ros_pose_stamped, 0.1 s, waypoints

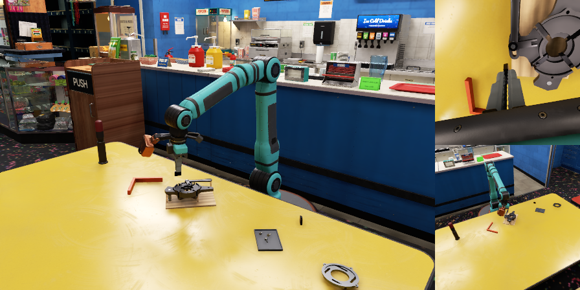R 582 -216 872, -8 -10 -99, 69 71 -13, 5. Base. Camera 1694 491 1424, -85 -41 -33, -43 90 0
pose: {position: {x: 0.5817, y: -0.2155, z: 0.8717}, orientation: {x: -0.377, y: -0.924, z: 0.060, w: 0.021}}
gripper: {position: 0.0045}
base: {forward: 0.0000, left: 0.0000, turn_left: 0.000}

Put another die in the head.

pose: {position: {x: 0.6299, y: -0.1248, z: 0.8705}, orientation: {x: -0.693, y: -0.716, z: 0.060, w: 0.060}}
gripper: {position: 0.0000}
base: {forward: 0.0006, left: 0.0008, turn_left: 0.000}
